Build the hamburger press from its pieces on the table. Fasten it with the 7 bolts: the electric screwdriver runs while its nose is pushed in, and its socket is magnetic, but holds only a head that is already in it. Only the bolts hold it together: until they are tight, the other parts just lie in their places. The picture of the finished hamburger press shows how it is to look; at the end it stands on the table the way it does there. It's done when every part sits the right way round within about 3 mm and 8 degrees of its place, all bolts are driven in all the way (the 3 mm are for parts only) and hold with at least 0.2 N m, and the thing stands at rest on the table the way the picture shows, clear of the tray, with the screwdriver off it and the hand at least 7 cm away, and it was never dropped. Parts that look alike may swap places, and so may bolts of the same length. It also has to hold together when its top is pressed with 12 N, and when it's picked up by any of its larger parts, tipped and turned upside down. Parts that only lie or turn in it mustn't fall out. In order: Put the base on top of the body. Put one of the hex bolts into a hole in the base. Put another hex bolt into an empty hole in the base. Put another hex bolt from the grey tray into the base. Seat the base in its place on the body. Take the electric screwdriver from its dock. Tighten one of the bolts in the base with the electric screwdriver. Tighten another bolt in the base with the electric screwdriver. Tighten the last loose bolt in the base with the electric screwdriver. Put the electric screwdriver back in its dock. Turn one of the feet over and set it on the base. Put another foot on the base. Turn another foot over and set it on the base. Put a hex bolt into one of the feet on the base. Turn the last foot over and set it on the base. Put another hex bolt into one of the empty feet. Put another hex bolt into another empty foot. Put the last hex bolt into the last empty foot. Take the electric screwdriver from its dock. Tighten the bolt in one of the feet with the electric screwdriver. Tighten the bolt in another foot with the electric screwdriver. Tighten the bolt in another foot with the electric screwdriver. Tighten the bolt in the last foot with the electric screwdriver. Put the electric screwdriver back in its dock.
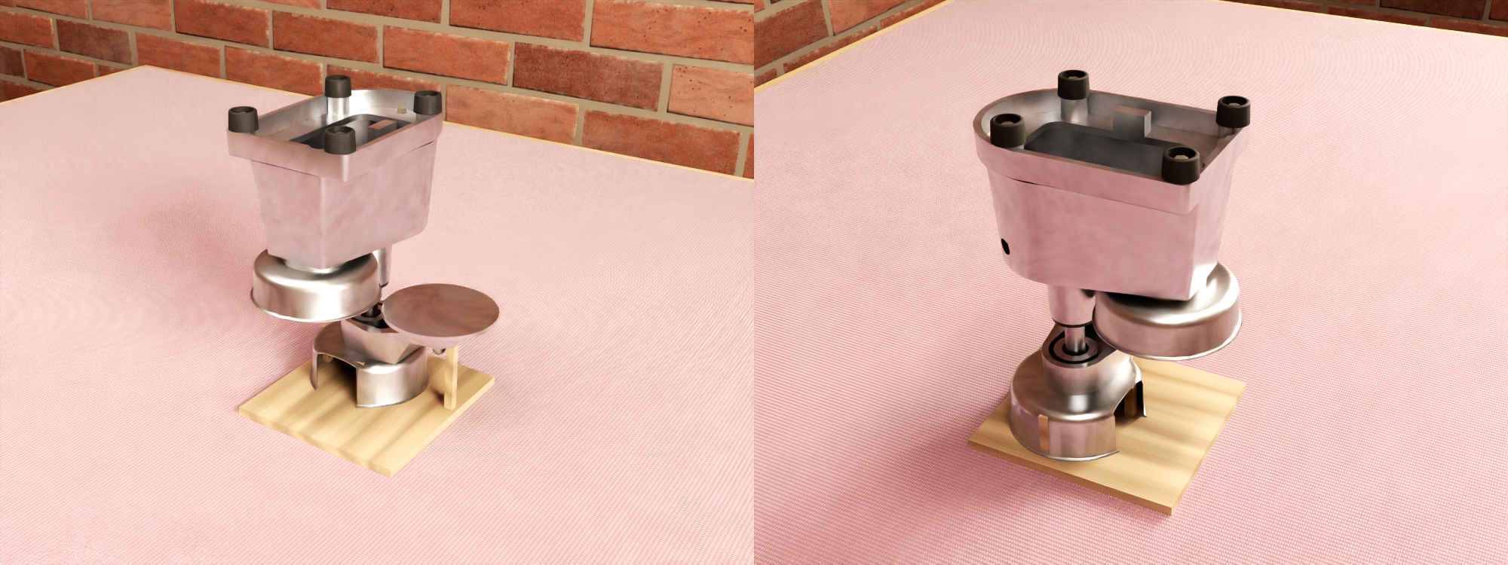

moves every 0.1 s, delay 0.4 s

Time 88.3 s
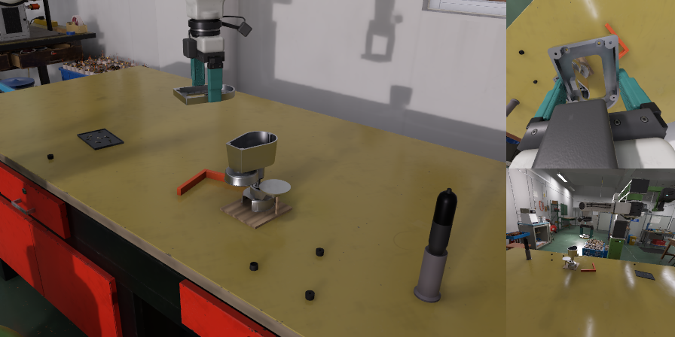C525 R483579507500600500449500586085e444520580

R522504491500493499500
R510502496500497499500
hold
hold
R499500500
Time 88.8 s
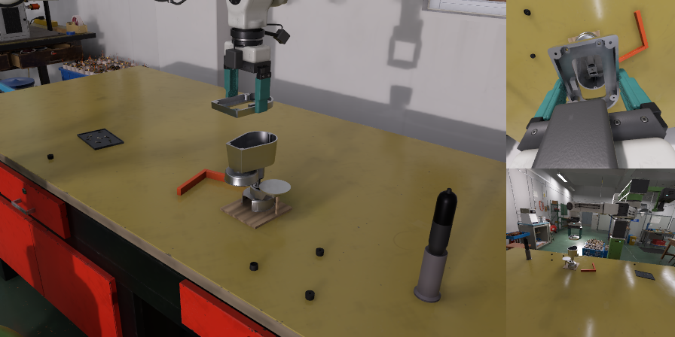C525 R502583499500600500430500572085e452522564

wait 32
R500502501
R499510502
R497519503500499500500
R497525503
R498527503
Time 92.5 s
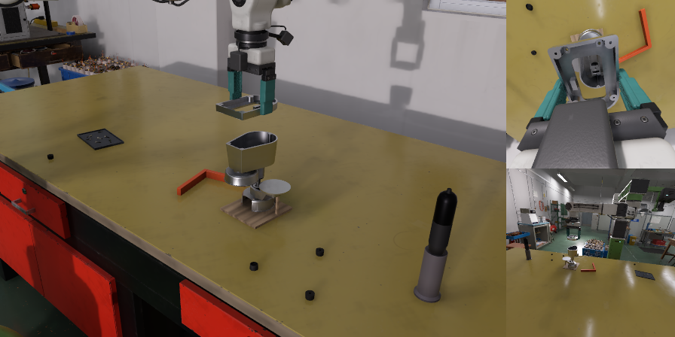C525 R503583499500600500430500571085e452523564

R499523502
R499517501
R499508500e500501500
R499502500
hold
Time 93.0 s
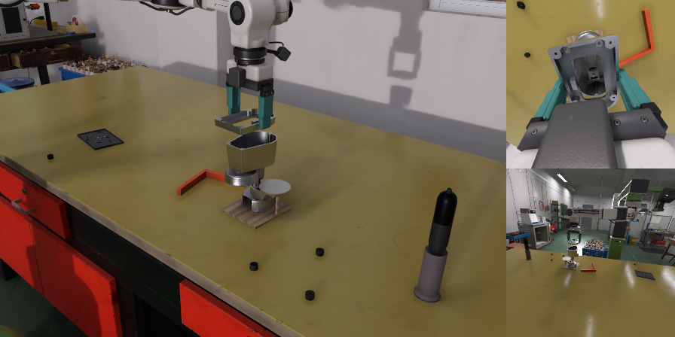C525 R502595500500600500429500571085e451530565

hold
hold
hold
hold
hold
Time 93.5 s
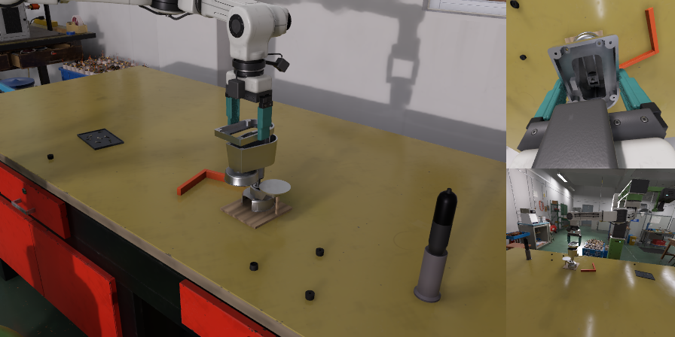C525 R502598501500600500429500571085e451530565

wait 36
R502501502500499500509
R506504506
R508506507
R506506505
R503505503
R502504501
R501503500
R500502499
R500502500500499500514
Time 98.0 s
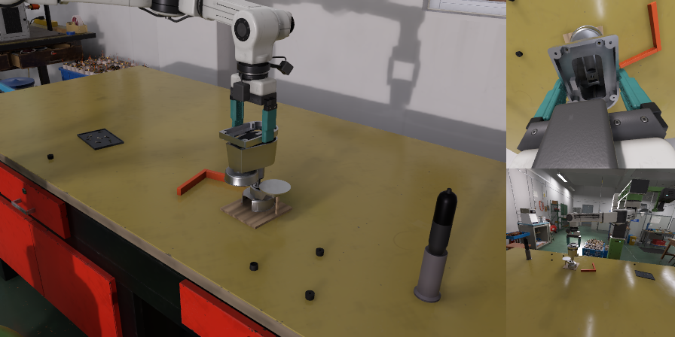C525 R504601503500600500429500570085e451532565

hold
hold
hold
hold
hold
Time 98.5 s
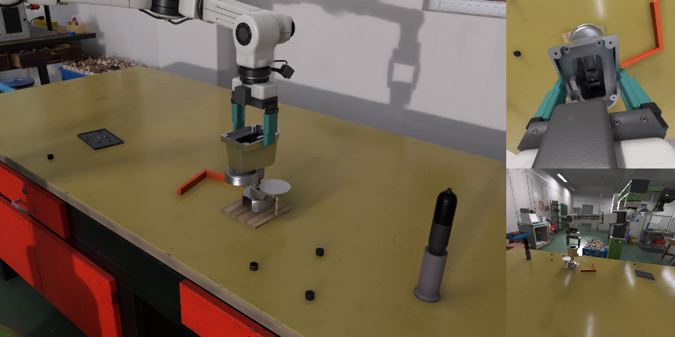C525 R505602503500600500428500570086e451533565

hold
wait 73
R499496500
R500486501
R501478508501496500500
R503480525501487500500
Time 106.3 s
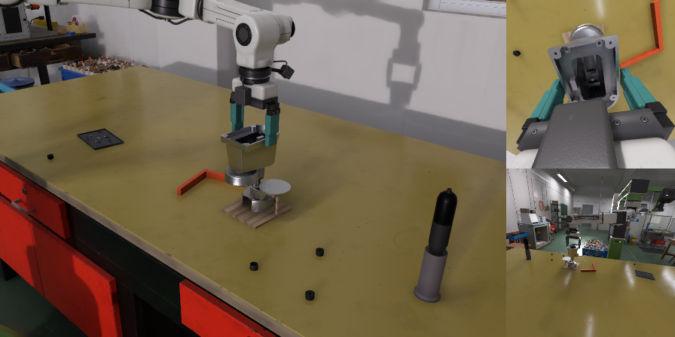C525 R505602503500600500428500570094e451533565

R504485541500479500500e488490526
R503487551500473500500
R501487554500470500500
R500488555500469500500e480493532
R498488556500468500500
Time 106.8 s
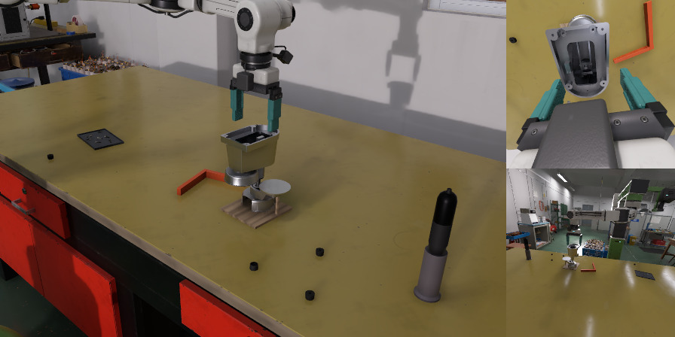C525 R506594513500600501417500556094e448529572

R494490554500468500500
R489492553500468500500
R484494550500469500500e472495530
R480496548500469501500
R476498546500468501500
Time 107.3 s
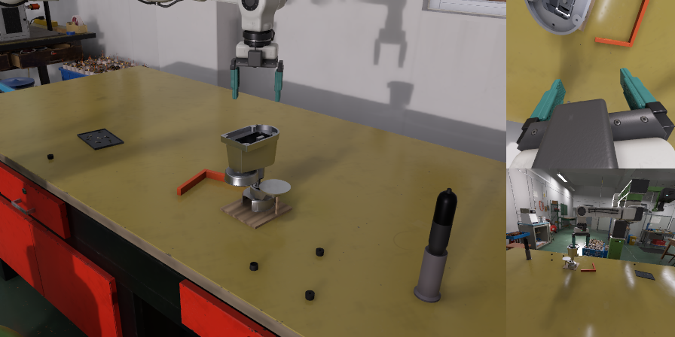C525 R505588542500600500400500502094e437526589

R473500544500468500500e466500527
R471501542500469500500
R470502540500469500500
R468504538500469501500e462501521
R467504537500469501500
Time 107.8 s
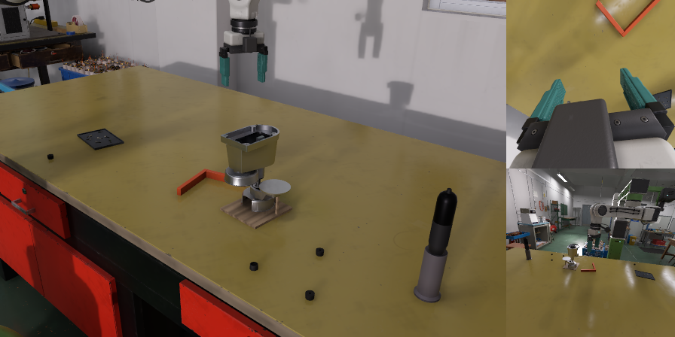C525 R494586567500600500416500446094e421525604

R467504534500468500500
R466506530500468500500e461503515
R464506526500469501500
R462508522500469501500
R461510518500468500500
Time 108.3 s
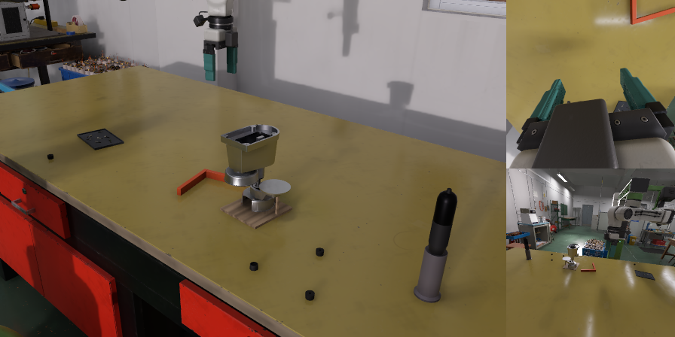C525 R478588588500600500459500409094e400526615

R460511514500468500500e459505507
R459512512500468501500
R458512510500468501500
R457512507500469500500
R457512504500469500500e455508497
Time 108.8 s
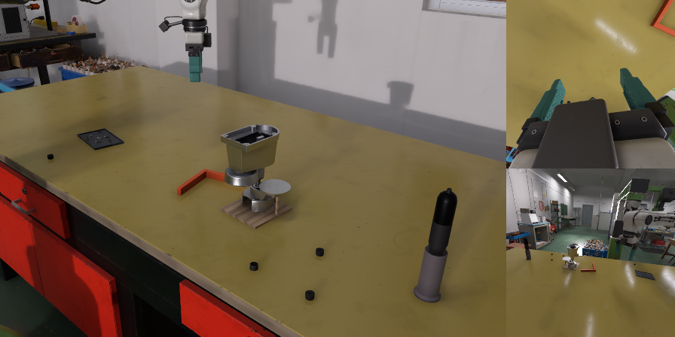C525 R458593599500600500517500401094e378529621

R458512503500469500500
R459512503500469501500
R460514504499469501500e459510491
R460513504500469500500
R460514503500468500500
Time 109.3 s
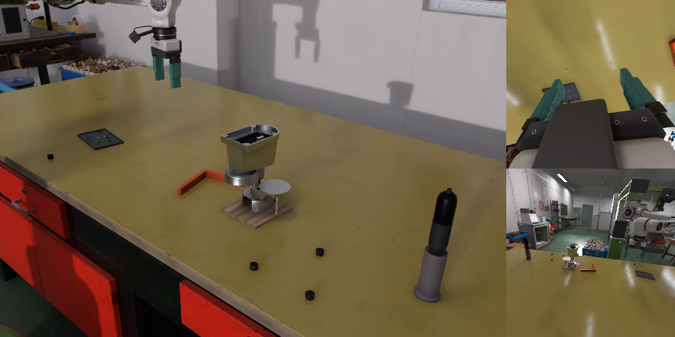C525 R435600603500600500568500427094e355533621

R461515502500468500500
R461515499500468500500e461512482
R462514496500468501500
R464514494499469501500
R466513492500469500500
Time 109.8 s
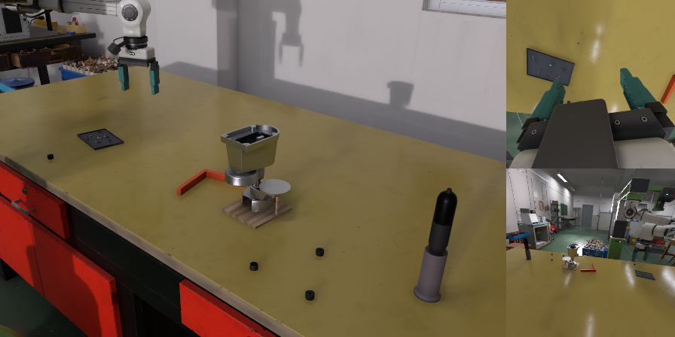C525 R414607605500600500597500477094e332540614

R468514488500471500500e468512473
R472512488500475500500
R478509491500481500500
R484506494500486500500
R492503497
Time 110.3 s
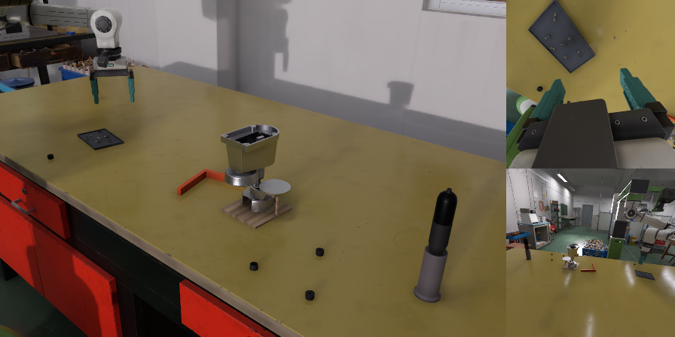C525 R395615601500600500594500533094e313547601

hold
hold
hold
hold
hold
